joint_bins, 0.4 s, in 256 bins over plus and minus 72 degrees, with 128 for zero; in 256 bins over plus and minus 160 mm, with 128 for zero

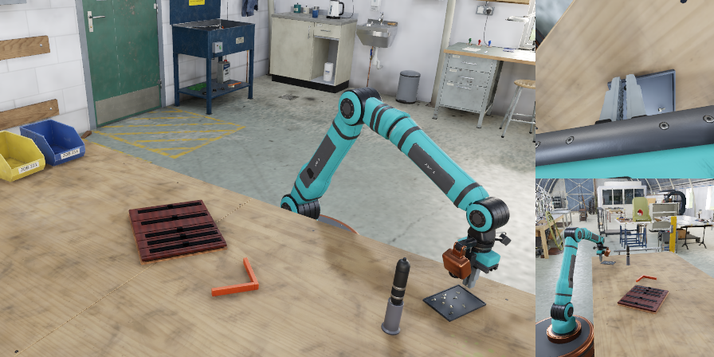R joints -65 23 87 1 68 92, 403 731 31, -1 0 -100, 46 89 0, 7. Base. Camera 1671 808 858, -77 -47 -43, -54 84 5

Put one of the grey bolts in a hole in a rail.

127 128 130 125 126 131 17 128 128 128
